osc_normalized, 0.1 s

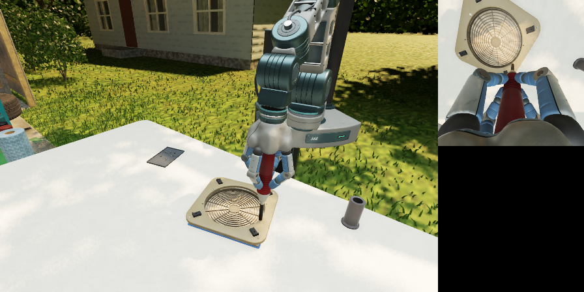R 420 -303 173, 2 -4 -100, 77 64 -1, 27, tips 0 -21 156, 24 0 156, 0 25 156, -23 0 157. Base. Camera 879 -498 523, -87 15 -47, 17 98 0

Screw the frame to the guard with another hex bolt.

[-0.001, 0.005, -0.002, 0.000, 0.000, 0.000, 0.85, 0.000, 0.000, 0.000, 0.000, 0.000, 0.000, 0.000, 0.000, 0.000, 0.000, 0.000, 0.000, 0.000, 0.000, 0.000]
